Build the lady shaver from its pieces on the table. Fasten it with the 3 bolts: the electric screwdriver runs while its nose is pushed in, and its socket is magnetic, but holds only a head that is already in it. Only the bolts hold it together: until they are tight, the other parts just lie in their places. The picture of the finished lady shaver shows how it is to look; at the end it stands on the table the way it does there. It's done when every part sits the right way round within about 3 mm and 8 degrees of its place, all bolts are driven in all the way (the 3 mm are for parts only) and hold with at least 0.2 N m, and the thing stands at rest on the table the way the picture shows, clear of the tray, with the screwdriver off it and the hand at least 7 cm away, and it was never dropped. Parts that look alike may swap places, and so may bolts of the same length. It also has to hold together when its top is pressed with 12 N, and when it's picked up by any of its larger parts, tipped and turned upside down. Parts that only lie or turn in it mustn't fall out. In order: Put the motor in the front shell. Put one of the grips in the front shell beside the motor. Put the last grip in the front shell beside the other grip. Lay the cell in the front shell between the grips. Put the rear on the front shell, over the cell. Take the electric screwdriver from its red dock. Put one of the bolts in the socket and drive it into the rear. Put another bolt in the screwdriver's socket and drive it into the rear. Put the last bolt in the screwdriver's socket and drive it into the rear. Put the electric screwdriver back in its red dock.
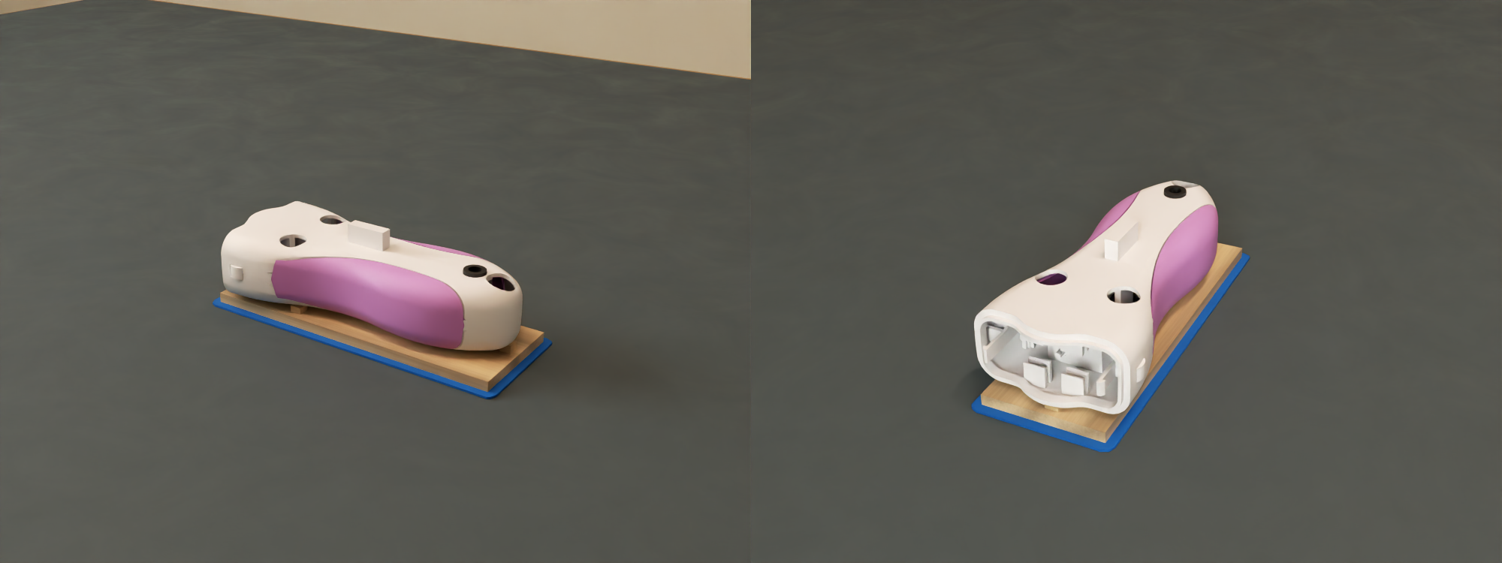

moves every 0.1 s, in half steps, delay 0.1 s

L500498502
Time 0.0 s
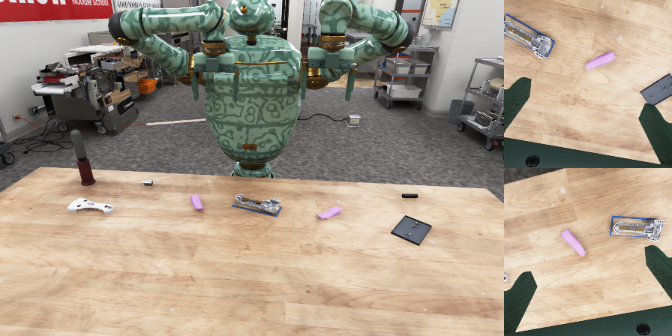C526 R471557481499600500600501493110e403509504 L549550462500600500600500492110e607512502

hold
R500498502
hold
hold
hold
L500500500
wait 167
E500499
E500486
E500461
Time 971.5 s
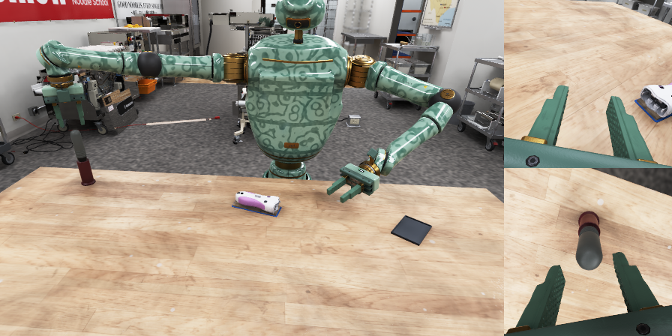C526 R348584497499600500590501544050e406541540 L560617442421524444442500582040e656562500

done
